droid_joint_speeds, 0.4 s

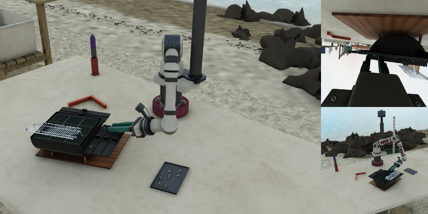R joints -37 59 100 -93 97 -50, 380 19 93, 25 -92 -30, 96 27 -2, 18. Camera 1178 902 839, -68 -55 -49, -64 77 1

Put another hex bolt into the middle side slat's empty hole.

[-0.02, -0.12, -0.23, 0.25, 0.06, -0.30, 0.77]
